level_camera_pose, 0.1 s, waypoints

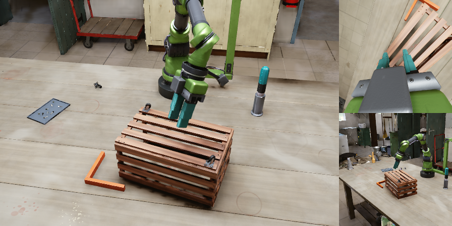R 18 548 687, -30 92 -26, -45 10 89, 40. Camera 805, -1 61 79, 100 1 0
R504637422470592474455510589040

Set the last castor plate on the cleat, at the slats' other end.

R486637438474593475462513592040
